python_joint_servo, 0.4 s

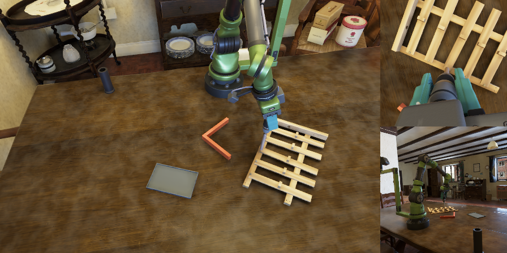R joints -1 13 -4 109 3 70 -122, 377 53 919, 1 31 -95, 100 -4 0, 34. Camera 884 -242 1508, -66 6 -74, 14 99 -4
arm.servo_j([-0.023, 0.236, -0.070, 1.910, 0.053, 1.215, -2.121])
arm.gripper.move(0.034)

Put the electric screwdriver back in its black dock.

arm.servo_j([-0.036, 0.247, -0.068, 1.896, 0.030, 1.219, -2.104])
arm.gripper.move(0.000)
